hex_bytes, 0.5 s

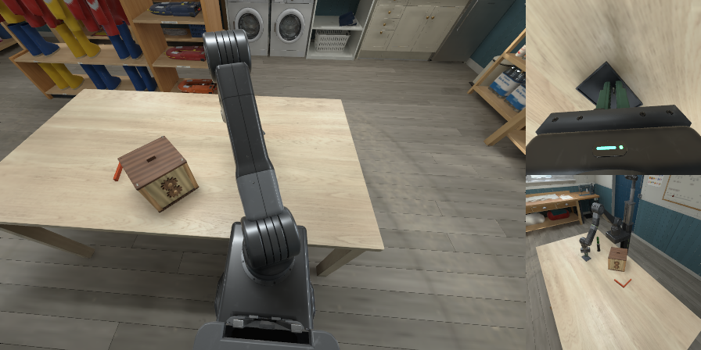R -76 727 706, 0 100 0, -49 0 -87, 9. Base. Camera 743, 0 81 59, 100 0 0

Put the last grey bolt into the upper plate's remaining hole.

8028038037FD80180EFFC800800800
